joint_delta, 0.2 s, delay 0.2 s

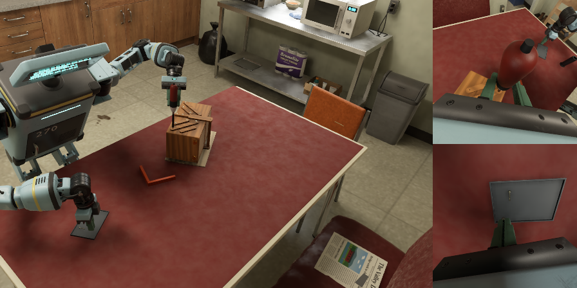R joints 99 30 -74 93 71 -92 15, 550 -136 44, 5 4 -100, -69 72 -1, 2. L joints 97 111 -50 122 130 -58 -31, 400 411 313, 54 -50 -67, -68 -73 0, 33. Torso joints 361. Base. Camera 1482 -586 1174, -51 63 -59, 73 68 8

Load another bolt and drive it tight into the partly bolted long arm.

R511514496601466611247498 L496496505501494499507490 B500500500
